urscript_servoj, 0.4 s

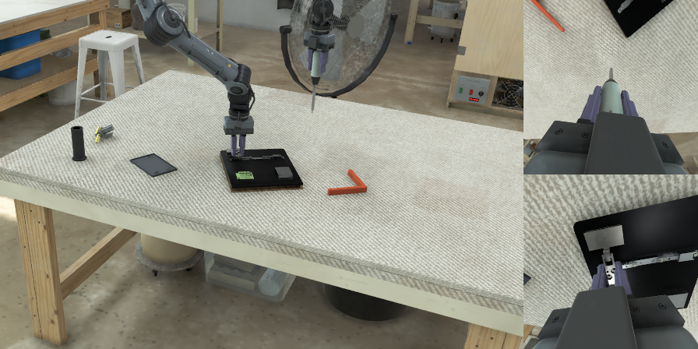R joints 36 7 -87 54 -49 -37 -18, 357 -34 815, 0 0 -100, 67 75 0, 17. L joints 85 43 -115 97 -63 -7 54, 461 260 1072, 0 1 -100, -100 0 0, 35. Torso joints 683. Base. Camera 1497 -1484 1663, -52 73 -45, 80 60 6
servoj([0.6340, 0.1299, -1.5139, 0.9451, -0.8483, -0.6509, -0.3099]) # right
rq_move(209) # right
servoj([1.4889, 0.7478, -2.0053, 1.6974, -1.1036, -0.1281, 0.9373]) # left
rq_move(161) # left
set_torso([0.683])
set_base([0.000, 0.000, 0.0000])

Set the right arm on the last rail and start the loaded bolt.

servoj([0.6327, 0.1230, -1.5165, 0.9323, -0.8405, -0.6465, -0.3168]) # right
rq_move(254) # right
servoj([1.4908, 0.7485, -2.0042, 1.6966, -1.1058, -0.1239, 0.9362]) # left
rq_move(254) # left
set_base([0.000, 0.000, 0.0003])
